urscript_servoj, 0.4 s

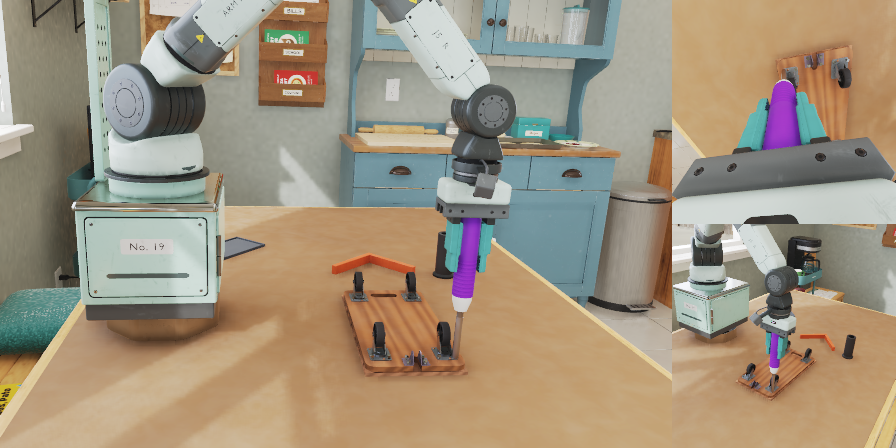R joints 38 44 24 101 -27 41 -87, 465 -207 172, -1 -1 -100, -100 3 1, 32. Camera 144 -1026 453, 14 95 -26, 99 -14 4
servoj([0.6621, 0.7722, 0.4251, 1.7542, -0.4681, 0.7242, -1.5269])
rq_move(169)

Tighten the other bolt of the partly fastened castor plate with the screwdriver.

servoj([0.6617, 0.7752, 0.4235, 1.7592, -0.4704, 0.7105, -1.5241])
rq_move(254)
